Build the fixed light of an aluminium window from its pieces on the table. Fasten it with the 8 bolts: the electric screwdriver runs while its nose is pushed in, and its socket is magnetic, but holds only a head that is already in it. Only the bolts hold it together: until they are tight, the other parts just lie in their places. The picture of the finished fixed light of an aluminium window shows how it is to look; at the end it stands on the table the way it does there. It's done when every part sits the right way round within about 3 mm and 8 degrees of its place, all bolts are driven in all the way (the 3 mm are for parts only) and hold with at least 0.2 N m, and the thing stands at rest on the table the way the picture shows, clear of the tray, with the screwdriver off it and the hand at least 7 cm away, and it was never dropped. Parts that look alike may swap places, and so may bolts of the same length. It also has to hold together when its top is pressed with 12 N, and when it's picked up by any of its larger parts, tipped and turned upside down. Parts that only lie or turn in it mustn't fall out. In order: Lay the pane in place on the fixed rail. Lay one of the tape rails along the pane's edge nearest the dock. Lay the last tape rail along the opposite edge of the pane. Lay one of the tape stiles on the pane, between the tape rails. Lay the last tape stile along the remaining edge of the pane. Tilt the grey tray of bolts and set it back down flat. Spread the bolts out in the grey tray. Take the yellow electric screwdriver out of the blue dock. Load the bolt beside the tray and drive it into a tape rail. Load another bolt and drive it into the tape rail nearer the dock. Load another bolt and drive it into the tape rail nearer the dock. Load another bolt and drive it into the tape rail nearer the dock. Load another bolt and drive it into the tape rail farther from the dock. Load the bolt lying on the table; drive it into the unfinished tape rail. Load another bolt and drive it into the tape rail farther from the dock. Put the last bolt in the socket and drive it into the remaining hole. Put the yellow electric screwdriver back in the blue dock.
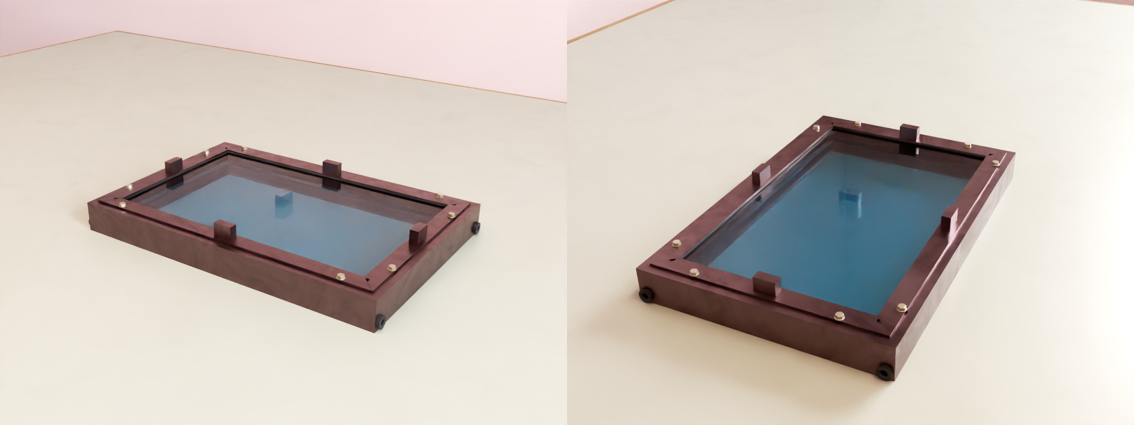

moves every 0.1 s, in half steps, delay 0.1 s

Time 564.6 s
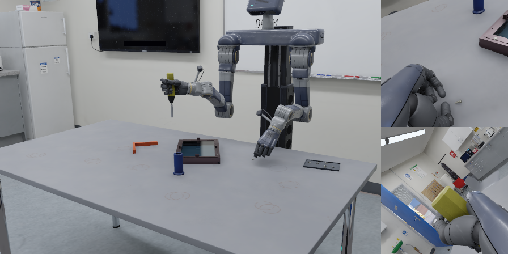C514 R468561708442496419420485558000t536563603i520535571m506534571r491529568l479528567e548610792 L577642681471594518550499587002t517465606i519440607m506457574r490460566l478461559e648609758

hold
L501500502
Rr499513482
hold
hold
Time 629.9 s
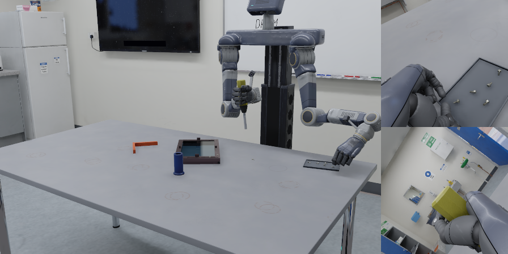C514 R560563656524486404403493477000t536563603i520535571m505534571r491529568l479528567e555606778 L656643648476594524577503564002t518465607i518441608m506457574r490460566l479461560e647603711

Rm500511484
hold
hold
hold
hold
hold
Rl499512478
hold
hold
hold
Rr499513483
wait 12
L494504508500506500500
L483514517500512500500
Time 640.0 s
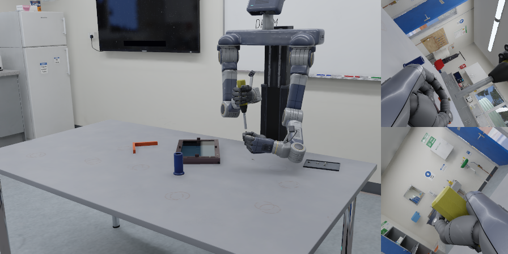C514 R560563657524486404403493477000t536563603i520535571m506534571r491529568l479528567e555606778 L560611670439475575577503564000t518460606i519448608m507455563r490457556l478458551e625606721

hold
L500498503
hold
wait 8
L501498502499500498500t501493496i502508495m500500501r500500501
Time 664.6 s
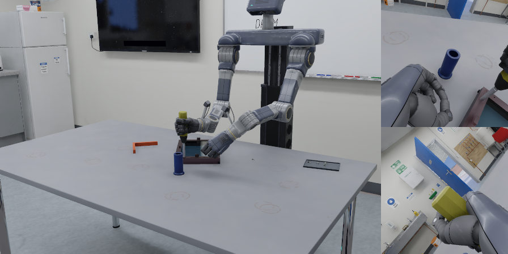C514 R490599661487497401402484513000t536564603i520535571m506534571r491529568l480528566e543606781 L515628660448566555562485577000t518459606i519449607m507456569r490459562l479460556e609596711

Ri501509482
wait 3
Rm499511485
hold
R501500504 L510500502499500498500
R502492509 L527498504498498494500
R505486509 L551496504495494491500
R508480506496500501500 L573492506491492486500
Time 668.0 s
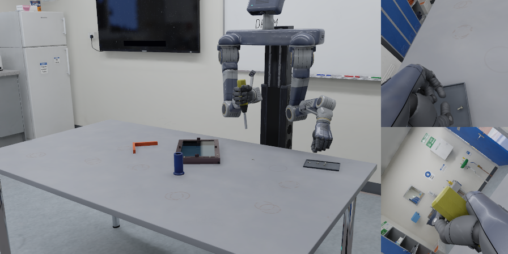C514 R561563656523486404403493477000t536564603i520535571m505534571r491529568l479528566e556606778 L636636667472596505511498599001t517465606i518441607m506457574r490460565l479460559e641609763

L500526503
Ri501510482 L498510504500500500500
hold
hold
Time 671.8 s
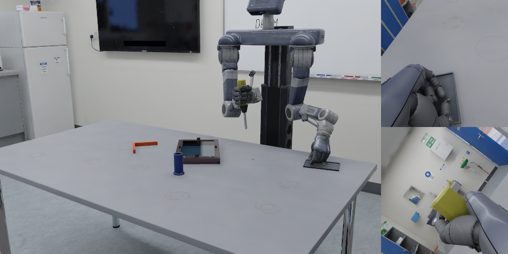C514 R561563656523486404403493477000t536564603i520535571m505534571r492529568l480528566e556606778 L633648668466594507517499599002t517465606i518441607m507457574r490460566l479461560e641608765

hold
Rl498512479 L498504504i500499501
hold
Lt500500501
hold
Li499499502
hold
Lt499501502i499498502
hold
Lt500498501i500502501
Lt500496500i501505500
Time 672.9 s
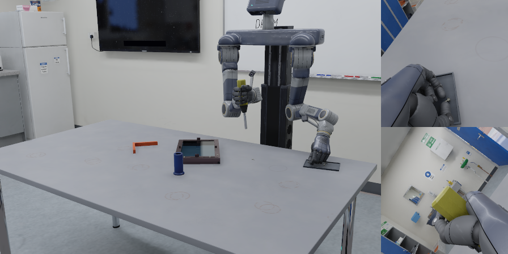C514 R560563656523486404403493477000t536564603i520535571m505534571r491529568l479528566e556606778 L633648668466594506516499599000t518464606i518442608m507457574r490460566l479461560e641608765

hold
L498504504i501505500
Lt500503500i500502500
Lt500501500m500500499r500500499l500500499
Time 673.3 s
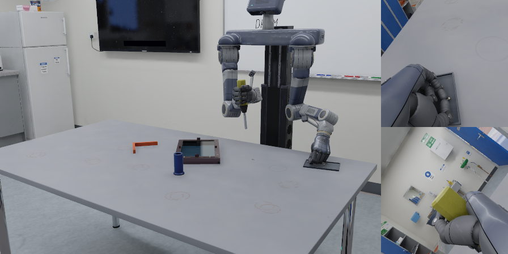C514 R560563656523486404403493477000t536564603i520535571m505534571r491529568l479528566e556606778 L633648668466594507516499599000t518461606i519447608m506457574r490460566l479461560e641608765

Rl499512479 Li500501500m500500498r500499498l500500498
L501502504
Lm500500498r500499498
hold
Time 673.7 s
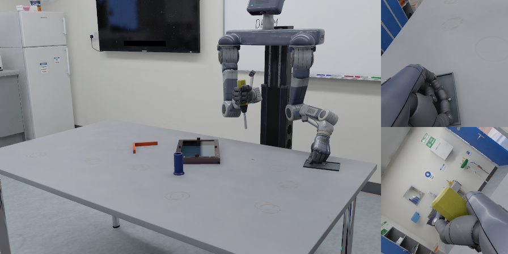C514 R560563656523486404403493477000t536564603i520535571m505534571r491529568l480528566e556606778 L633648668466594507517499599000t518462606i519448607m507457572r490459564l478461558e641608765

Ll501500499
Lt500497499i500502499m500500499r500500499
Lt500495498i501504498m500500497r500500497l501499498
L501498504l500500498
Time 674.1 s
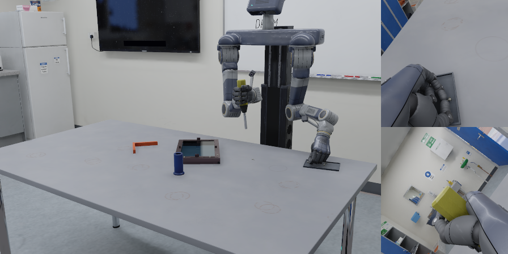C514 R560563656523486404403493477000t536564603i520535571m505534571r491529568l480528566e556606778 L633648668466594507517499599000t518462606i519448607m507456570r490459563l479461557e641608765

L501488504i501505498m500500497r500500497l500500498
Ri502509482 L500478503t500495498i500505497m500500497r500500497l500500498
Rl498512479 L498472501m500500497l501499498
L500476503m500500497r500499497l501499498
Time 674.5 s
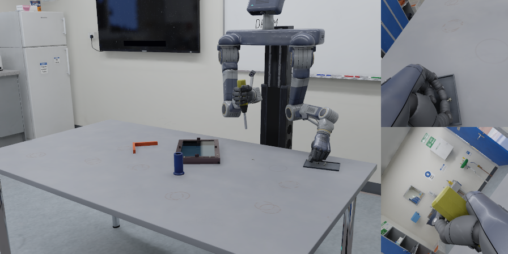C514 R561563656523486404403493477000t536564603i520535571m505534571r491529568l480528566e556606778 L633645668466594507517499599000t518461606i519448608m507456567r490459559l479460554e641608765

Rr498514484 L500486503t501494497i501505497m500500497l500499498
Lm500499498
Rm500512486 Lm500499498r499499498
Lm500499499l500499499
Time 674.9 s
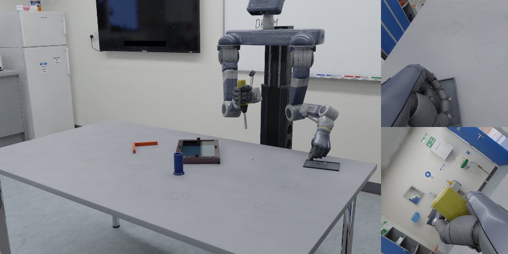C514 R561563656523486404403493477000t536564603i520535571m506534571r491529568l479528566e556606778 L633643668466594507517499599000t518461606i519448608m507455563r490458557l479459552e641608764

Ri501509482
Lr500499499
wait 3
L500506503
L500516503
Rm500511485l499512479 L500520503
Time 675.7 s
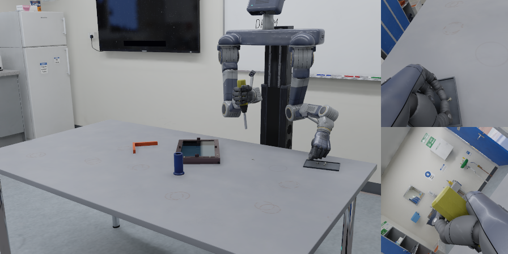C514 R561563656523486404403493477000t536564603i520535571m506534571r491529568l479528566e556606778 L633645668466594507517499599000t518461606i519448608m507455563r490457556l478458551e641608764

L500518500499500498500
L500512500
L500504503
hold
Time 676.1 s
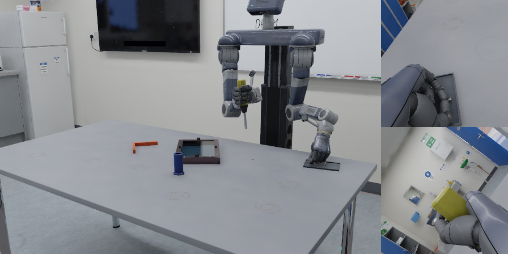C514 R561563656523486404403493477000t536564603i520535571m506534571r491529568l480528566e556606778 L633647667467594507517499599000t518461606i519448608m507455563r490457556l478458551e641608765

hold
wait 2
Lt501496498i501504498
Rl498512479 Lt500499500i500501500
Lt500501500i500499500
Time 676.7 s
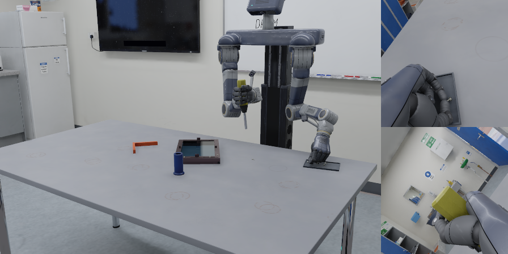C514 R561563656523486404403493477000t536564603i520535571m506534571r491529568l480528566e556606778 L633648668467594507517499599000t518461606i519448608m507455563r490457556l478458551e641608765

Lt500503500i500497500
Lt500504500i499493500m500500502r500501502l500501501
Lt500503500m500501506r500502506l501502505
Lr500501505l500501504
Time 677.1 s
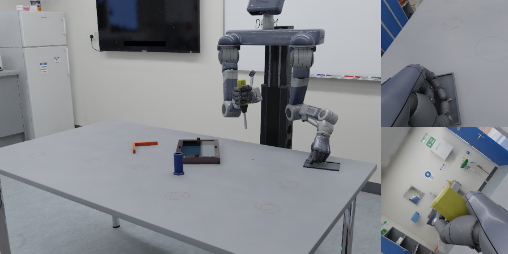C514 R561563656523486404403493477000t536564603i520535571m506534571r491529568l479528566e556606778 L633648668467594507517499599000t518464606i519444608m507455564r490458557l478459552e641608765

Li500498500m500500506r500501503l500501503
Rm499511485 Lm500500502r500502504l501502503
Lm500500502
Lm499500504l501501503
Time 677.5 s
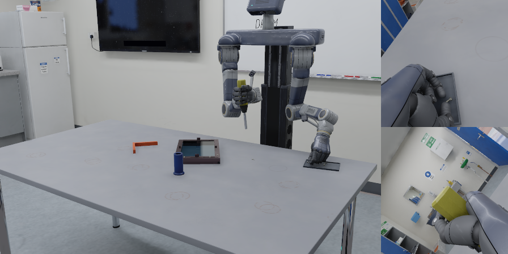C514 R561563656523486404403493477000t536564603i520535571m505534571r491529568l479528566e556606778 L633648668467594507517499599002t518465606i518441608m507456570r490460563l479461557e641608765

Lr500500502
Lm500500502
Lm500500501r500499501l500499501
Rm500511485 Lr500499501
L504492502
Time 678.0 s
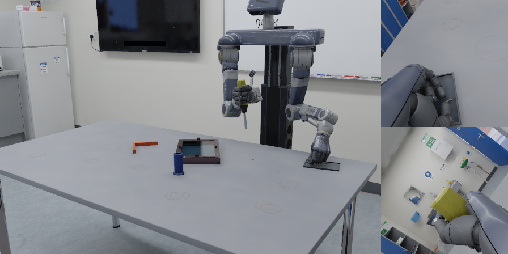C514 R561563656523486404403493477000t536564603i520535571m505534571r491529568l479528566e556606778 L633648668467594507517499599002t518465606i518441608m506456574r490460565l479461559e641608765

Rl499512479 L511478501
L517468499
L517468499
L513476500
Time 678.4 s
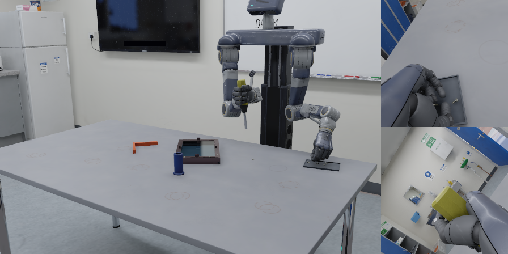C514 R561563656523486404403493477000t536564603i520535571m505534571r491529568l480528566e556606778 L636643667467594507517499599002t518465606i518441608m506456574r490460566l479461559e641609763

hold
hold
L500498503
hold
hold
hold
Rl498512479
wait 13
Rl499512479
hold
hold
hold
hold
hold
hold
hold
L503486500
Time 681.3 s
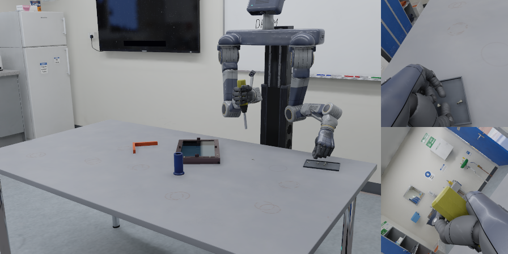C514 R561563656523486404403493477000t536564603i520535571m505534571r491529568l480528566e556606778 L637641667467594507517499599002t518465606i518441608m506456574r490460566l479461559e640609761

L512474498500502500500
L536476490504510499500
Rl498512479 L562486484507518499500
L572502483507518499500
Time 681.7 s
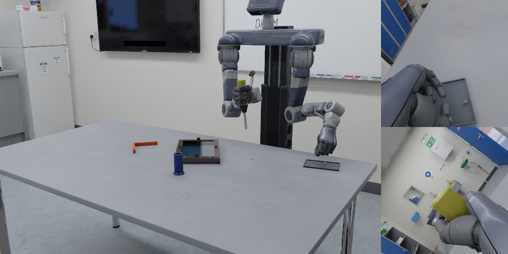C514 R560563656523486404403493477000t536564603i520535571m505534571r491529568l480528566e556606778 L643637665468594510522497598002t518465606i519441608m506456574r490460566l479461559e637611749

L566514486504516499500
L542522494503512500500
L514524501
L501518504500500497500
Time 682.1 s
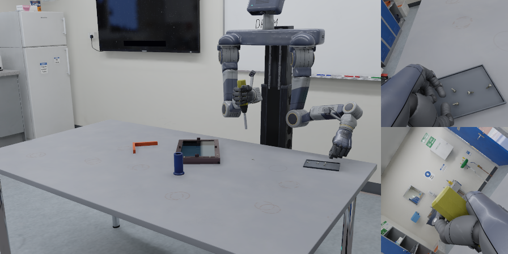C514 R561563656523486404403493477000t536564603i520535571m505534571r491529568l479528566e556606778 L654640662468593516531494595002t518465606i518441608m506456574r490460566l479461559e636611737

Rm500511484
Ri501509482
hold
hold
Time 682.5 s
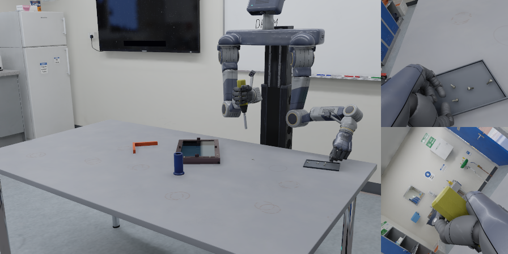C514 R561563656523486404403493477000t536564603i520535571m506534571r491529568l479528566e556606778 L654643663470594517531493595002t518465606i518441608m506456574r490460566l479461559e636611738

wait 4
Rl499512479
hold
hold
hold
Rm500511485
hold
hold
Rm499511485
Rr499514484
hold
hold
Rl498512479
hold
Rr498514484
hold
hold
Rm500511485
hold
L497502503500502500500
L485510504500510500500
L478520505498516501500
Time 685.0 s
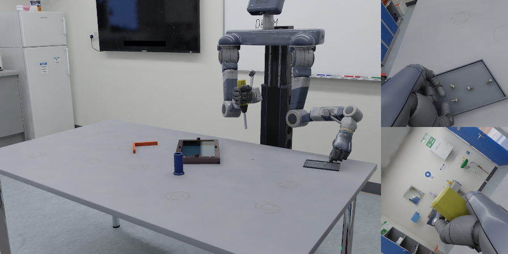C514 R561563656523486404403493477000t536564603i520535571m505534571r491529568l479528566e556606778 L653644663470594518534493594002t518465606i518441608m506456574r490460566l479461559e636611738

L484522506498512501500
L494518505500506500500
hold
hold
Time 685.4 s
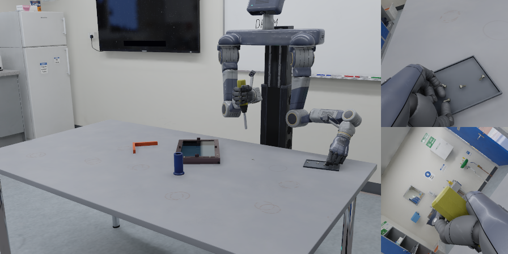C514 R561563656523486404403493477000t536564603i520535571m505534571r491529568l479528566e556606778 L651648663471594519540494591002t518465606i519441608m506456574r490460566l479461559e636611738

hold
Rl499512479
Li499500500
hold
L500502503
L498504504
L498504504
L498504504
hold
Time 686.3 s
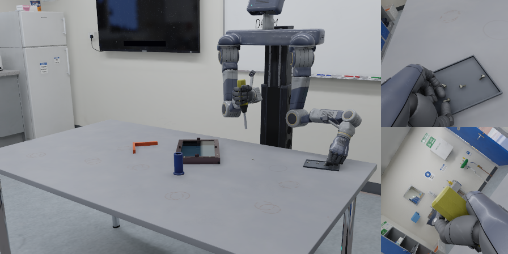C514 R561563656523486404403493477000t536564603i520535571m505534571r491529568l480528566e556606778 L651648663471594519540494592002t518465606i518441607m506456574r490460566l479461559e636611739

hold
L498502504i499499502
Rl498512479
Rm500512486
Li499499502
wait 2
Lt500496500i500504501
hold
Lt500496500i501505500
L501502504i501505500
Rr498514484 Lt500497500
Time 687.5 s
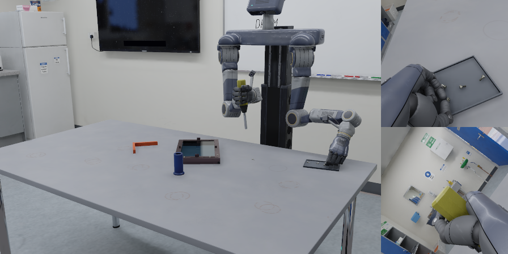C514 R560563656523486404403493477000t536564603i520535571m506534571r491529568l479528566e556606778 L651648663471594519540494592000t518462606i519445608m506456574r490460566l479461559e636611739

hold
L498502504t500500499i500501499
Lm500500499r500500498l500500499
Lm500500498l500500498
